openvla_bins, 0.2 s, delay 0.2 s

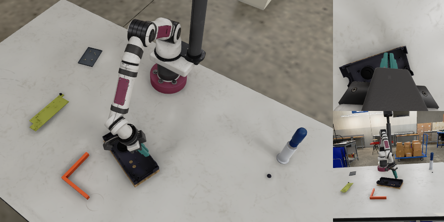R -77 153 1126, 31 47 82, 22 81 -55, 4. Camera 1086, 0 -56 -83

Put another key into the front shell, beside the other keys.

116 135 133 128 127 126 0
